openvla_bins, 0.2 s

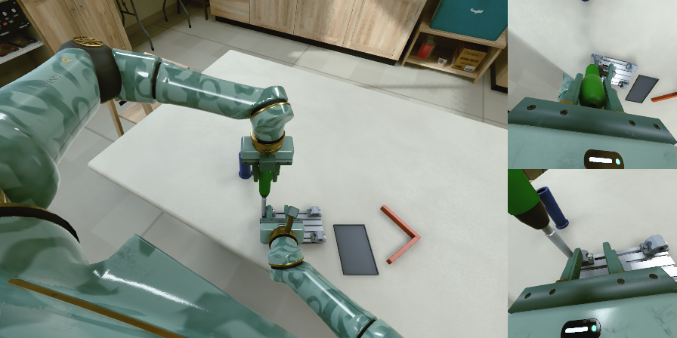R 71 121 738, 0 -41 91, 100 0 0, 39. L 29 18 623, 0 61 79, 100 0 0, 36. Base. Camera 718, 0 -61 -79

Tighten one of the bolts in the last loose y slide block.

128 128 128 128 128 128 90 128 128 129 128 128 128 58 128 128 128
